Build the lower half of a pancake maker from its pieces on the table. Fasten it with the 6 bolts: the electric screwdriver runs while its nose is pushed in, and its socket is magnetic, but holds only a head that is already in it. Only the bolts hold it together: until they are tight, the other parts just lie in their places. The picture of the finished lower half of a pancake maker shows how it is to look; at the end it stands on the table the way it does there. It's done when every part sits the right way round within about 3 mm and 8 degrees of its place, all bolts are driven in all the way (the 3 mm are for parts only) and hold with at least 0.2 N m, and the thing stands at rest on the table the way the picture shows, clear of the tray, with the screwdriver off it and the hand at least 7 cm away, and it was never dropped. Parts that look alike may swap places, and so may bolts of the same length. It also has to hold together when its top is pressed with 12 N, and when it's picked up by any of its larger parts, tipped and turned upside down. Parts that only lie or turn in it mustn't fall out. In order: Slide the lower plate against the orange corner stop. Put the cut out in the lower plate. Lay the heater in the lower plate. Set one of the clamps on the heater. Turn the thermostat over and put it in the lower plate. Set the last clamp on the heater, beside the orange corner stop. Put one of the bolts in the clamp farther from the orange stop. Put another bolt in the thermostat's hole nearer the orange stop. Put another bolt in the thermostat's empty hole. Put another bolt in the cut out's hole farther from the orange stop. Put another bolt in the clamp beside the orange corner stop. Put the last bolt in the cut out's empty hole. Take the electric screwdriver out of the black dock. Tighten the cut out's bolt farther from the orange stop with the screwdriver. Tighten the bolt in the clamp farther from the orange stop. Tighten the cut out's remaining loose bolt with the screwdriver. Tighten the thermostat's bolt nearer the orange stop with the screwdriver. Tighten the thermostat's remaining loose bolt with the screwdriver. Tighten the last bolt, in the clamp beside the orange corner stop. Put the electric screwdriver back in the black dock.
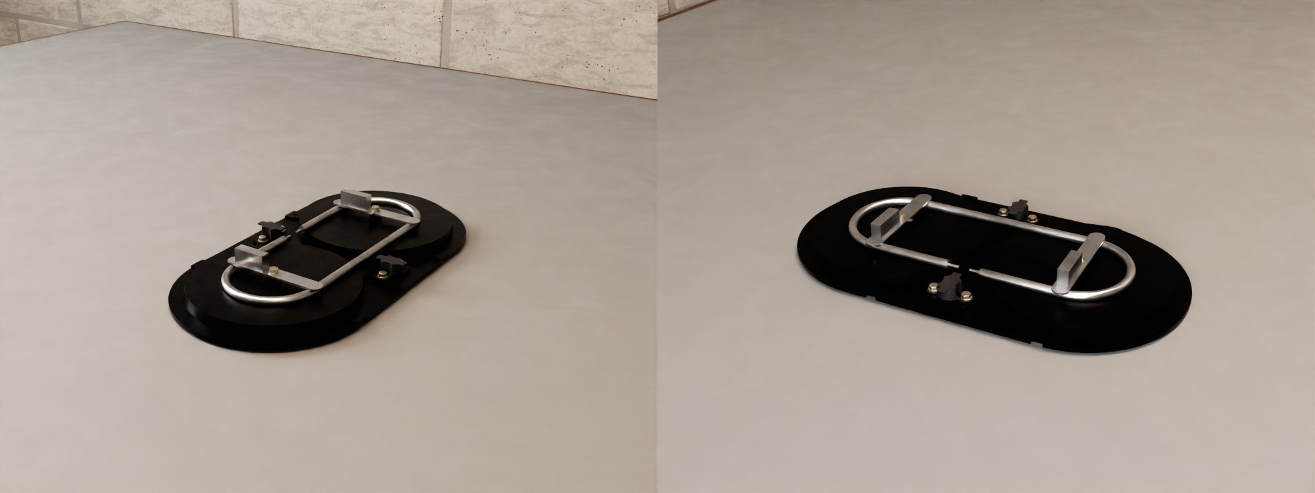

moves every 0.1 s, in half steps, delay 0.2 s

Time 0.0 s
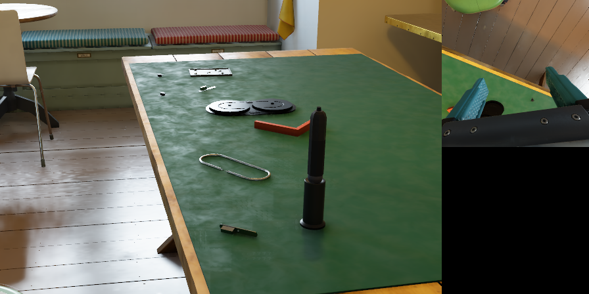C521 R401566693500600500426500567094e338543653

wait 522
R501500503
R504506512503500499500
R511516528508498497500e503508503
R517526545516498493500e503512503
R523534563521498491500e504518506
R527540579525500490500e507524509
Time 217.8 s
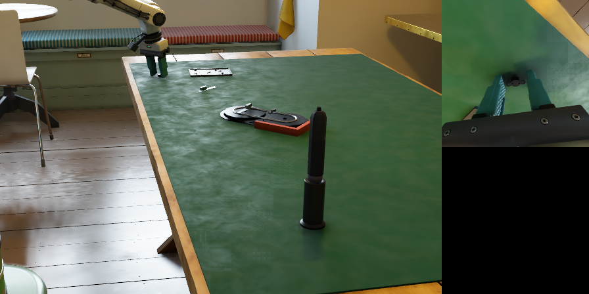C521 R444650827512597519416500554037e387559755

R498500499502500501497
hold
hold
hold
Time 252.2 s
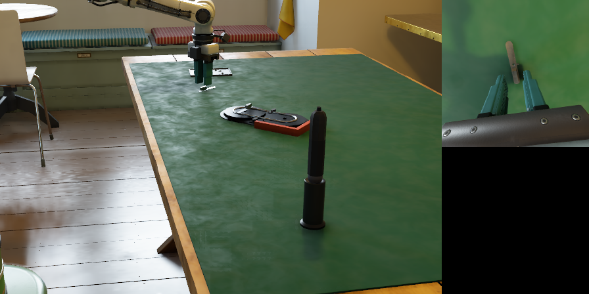C521 R484646782500600500574500433028e407563755

R498516499
R501516498
R501510498
hold
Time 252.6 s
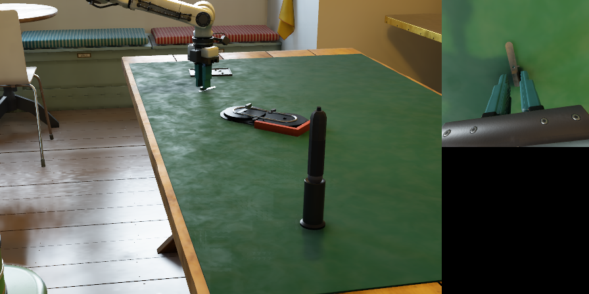C521 R484649782500600500574500433020e407565754

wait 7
R500500500500500500480
hold
hold
hold
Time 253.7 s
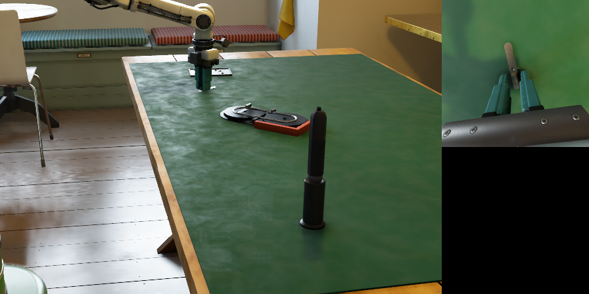C521 R484650782500600500574500433020e408565754

hold
hold
hold
hold
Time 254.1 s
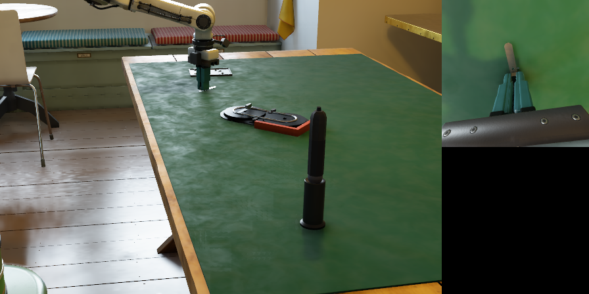C521 R484651782500600500574500433006e408565754

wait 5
R500498500
R500494500
R500488500
R503480497500502500500
R505470493500506500500
R514462482500518500500
R522458470500532500500
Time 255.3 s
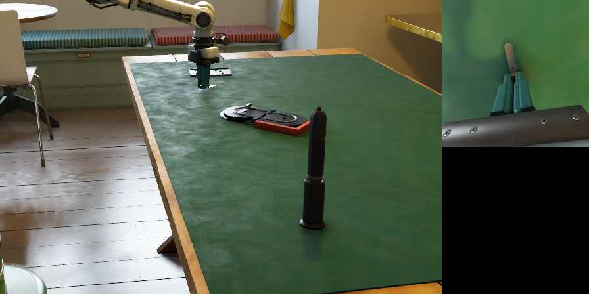C521 R485648782500600500574500433006e407564754

R535454454500548500500
R542454441500558500500
R547456435500566500500e532476502
R550460432500570500500
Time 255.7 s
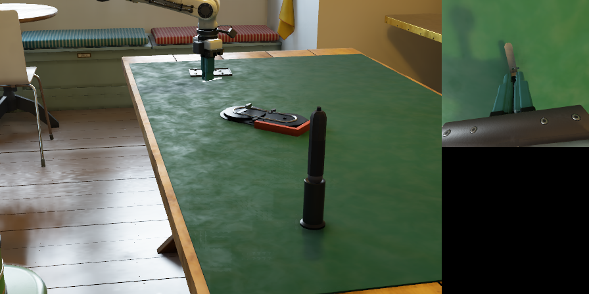C521 R490639775500600500553500415006e410557756

R550468432500570500500
R550478432498570499500
R548488431497570501500
R548494431500570500500
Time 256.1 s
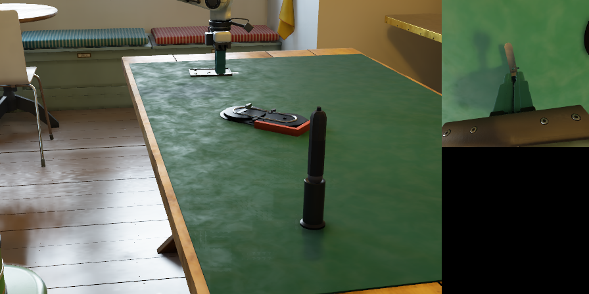C521 R501631761500600500506501400006e418553756

R548500431500570500500
R550502433500570500500
R550502433500570500500
R550500432500570500500
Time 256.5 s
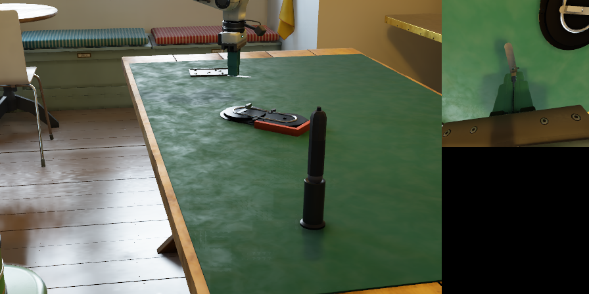C521 R510631748500600500462500407006e427551754

R551498430498570499500
R549498429498570499500
R547500430501570498500e555502470
R547504430501570498500
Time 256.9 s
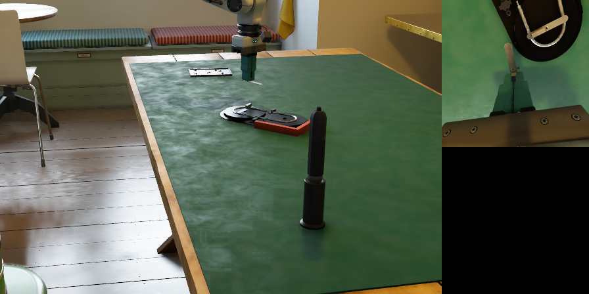C521 R521631734499600500422499438006e439550749

R548512431500570500500
R548518431500570500500
R548520431500570500500
R548522433501570498500
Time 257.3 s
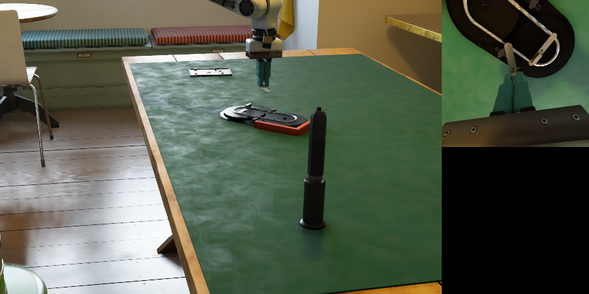C521 R531632720500600500401500484006e451550742

R544522438501564498500
R538520446500556500500
R531514458500542500500
R522510472500528500500
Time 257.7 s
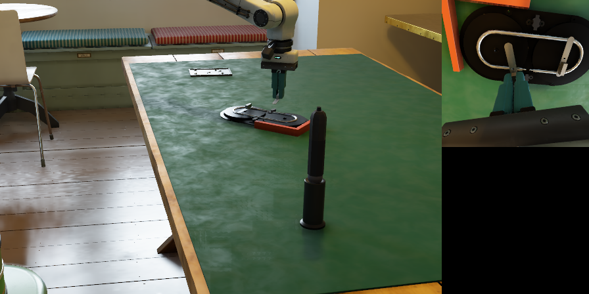C521 R541637706500600500405500532006e463552732

R510504485500516500500
hold
hold
hold
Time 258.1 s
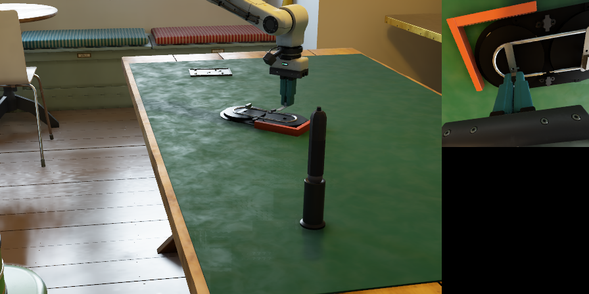C521 R546639699500600500415499553006e469553726

hold
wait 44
R500502500
R500508500
R500516500
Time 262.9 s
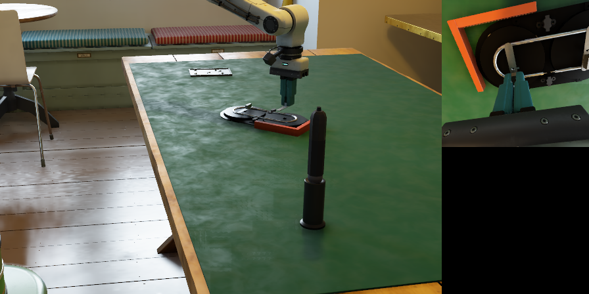C521 R546639699500600500415499553006e469553726

R503524499
R503526499
R502520501
R500512500
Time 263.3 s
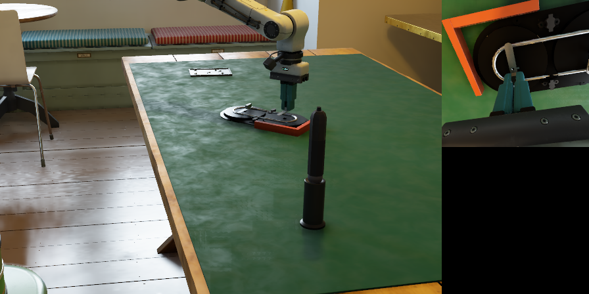C521 R546643699499600500415499553006e469555724

R500508500
R500506500
hold
hold
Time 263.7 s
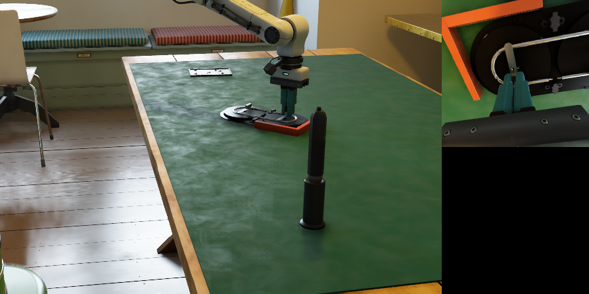C521 R546646699500600500415499553006e470556723

R500500500
hold
R500500500500500500514
R500500500500500500507
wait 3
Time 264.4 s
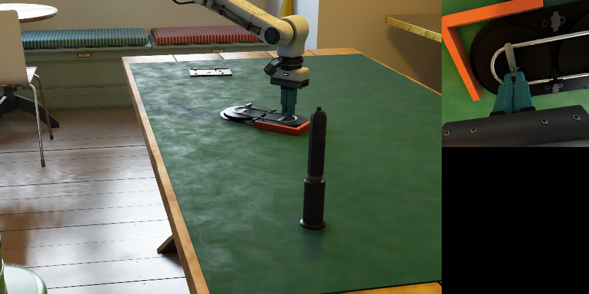C521 R546646699500600500415499553011e470557723

hold
hold
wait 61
R500486500
R498460499
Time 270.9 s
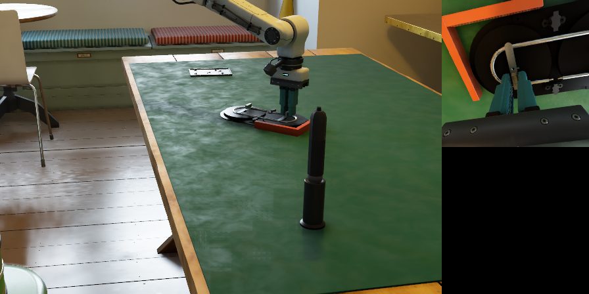C521 R546646699500600500415499553013e470557723

R498438499
R497434501e492468521
R499448502
R500474500
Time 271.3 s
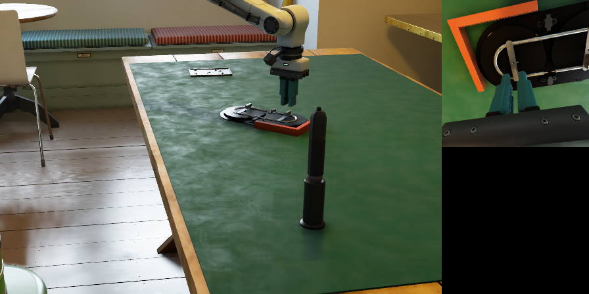C521 R546636699500600501415500553013e469551726

hold
hold
hold
B501502500
B503510500
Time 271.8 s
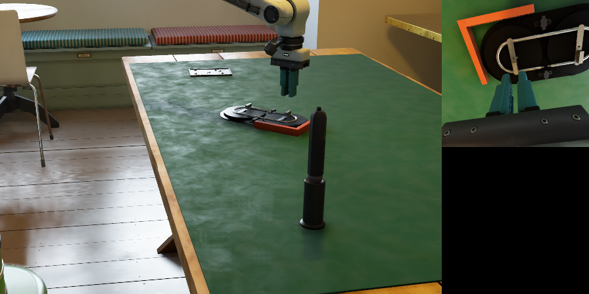C521 R546633699500600500415499553013e468550727

R499500502 B508522500
B512534500
B516544500
B518552500
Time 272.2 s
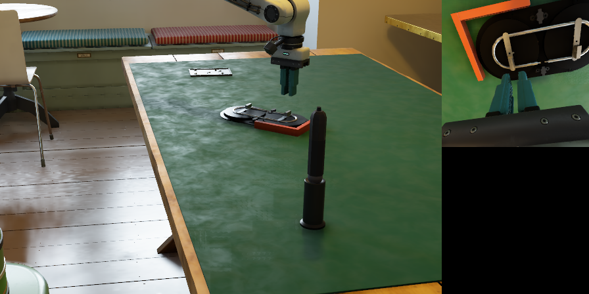C521 R547633704500600501415499553013e469550732

B520555500
B520554500
B518550500
B515542500
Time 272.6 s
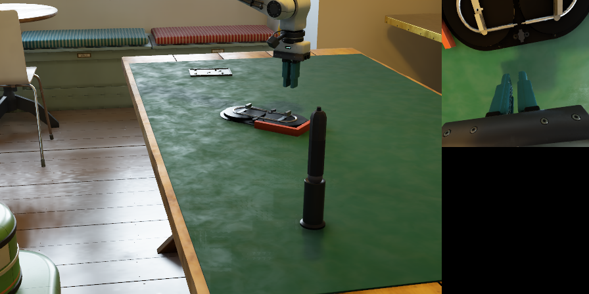C521 R550633727500600500415499553013e472550755

B511531501
B506518501
hold
hold
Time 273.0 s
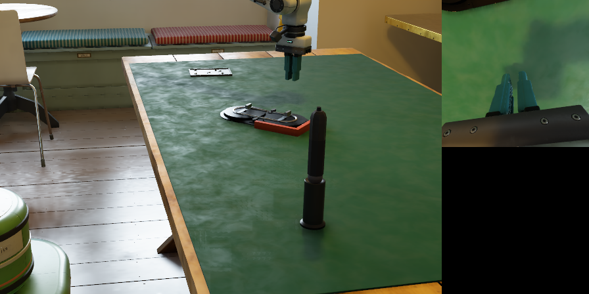C521 R553633748500600500415499553013e475550775

hold
hold
hold
hold
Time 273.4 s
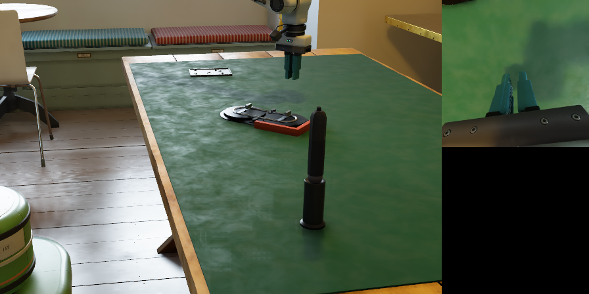C521 R553633748500600500415499553013e475550776

hold
hold
hold
hold
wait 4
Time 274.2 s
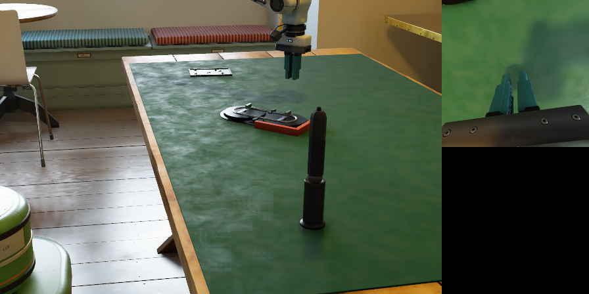C521 R553633748500600500415499553013e475550776

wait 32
R499498504500500500506
R493498512
R485498527
R476498546
R467496562
R458492580
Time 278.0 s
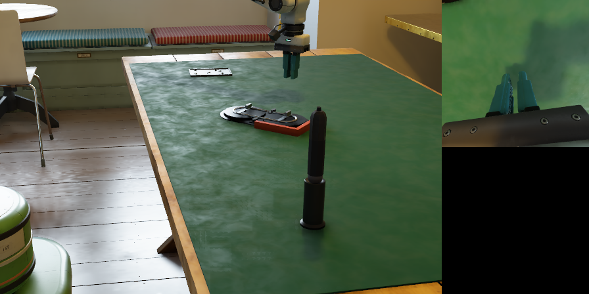C521 R551633752500600500415499553016e472549779

R453490589
R451490593
R449494592
R447496591500504500500
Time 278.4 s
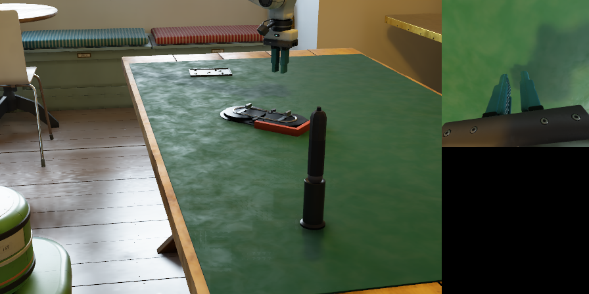C521 R542631769500600500415500553019e461547790

R447496591500508500500
R449494592500514500500
R452494591500520500500e444504528
R453496593500524500500
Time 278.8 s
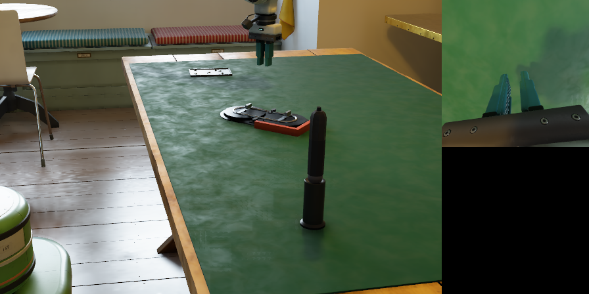C521 R532630785500600500417500556019e451545796

R453498593500526500500e452506520
R452500595500528500500
R450504594500528500500
R451508593502526501500
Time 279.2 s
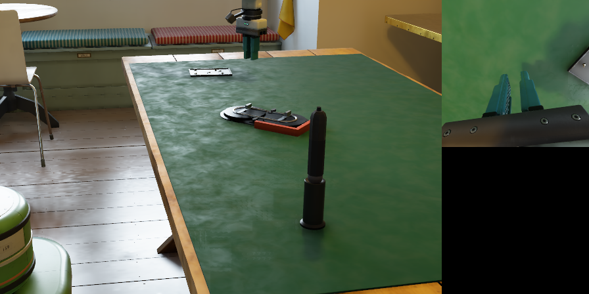C521 R521630807500600500429500570019e438545802

R452514591502524501500
R453522587500522500500
R452532584500520500500
R456540580500518500500
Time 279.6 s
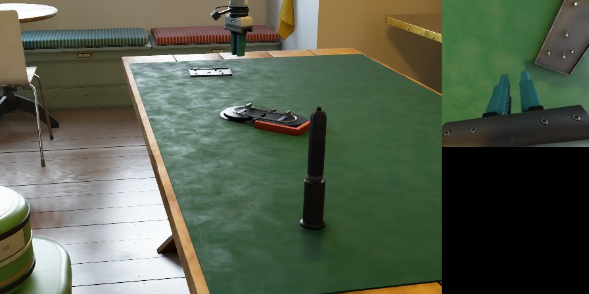C521 R512631824500600500441500581019e433546803

R462546571500514500500
R472546551502510501500
R481542533502508501500
R489530517
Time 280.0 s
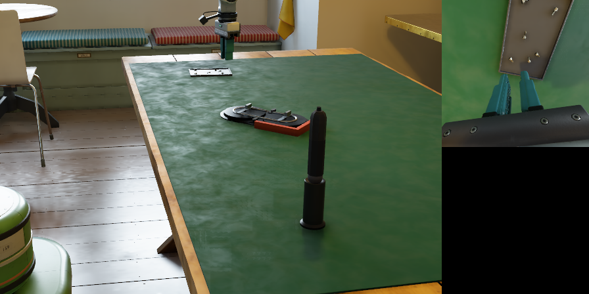C521 R502641842500600499453501588019e432552802

R495520507
hold
R501504498
hold
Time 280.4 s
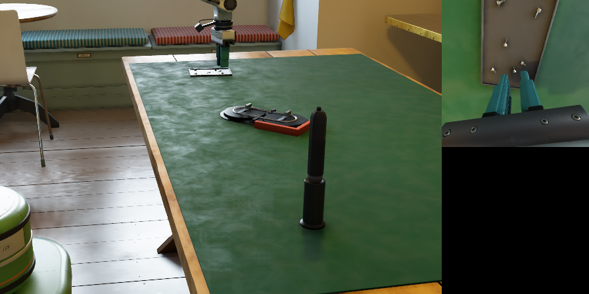C521 R500647845500600500455500589019e433555801

hold
hold
R500498500
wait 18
R500500500500500500493
hold
R503502499
hold
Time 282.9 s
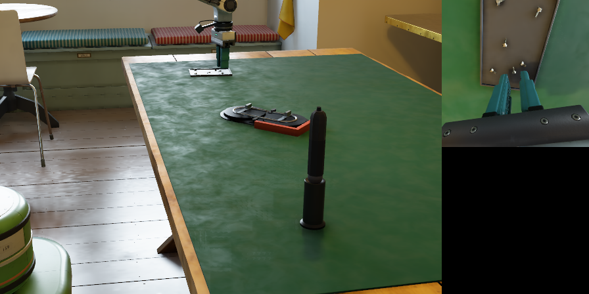C521 R500647845500600500455500589019e433555801

R500504500
hold
R500504500500498500500
R500506500
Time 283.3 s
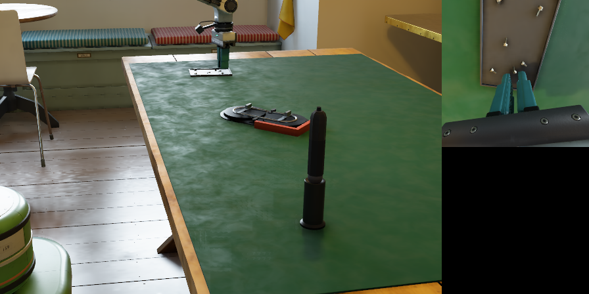C521 R500648845500600500455500589012e434556801

R500510500
R500512500
R500510500
hold
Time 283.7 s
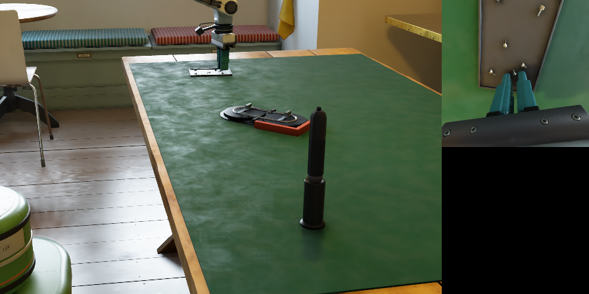C521 R500649845500600500454500589012e434557800

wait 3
R500500500500500500497
hold
R501500498500500500507
hold
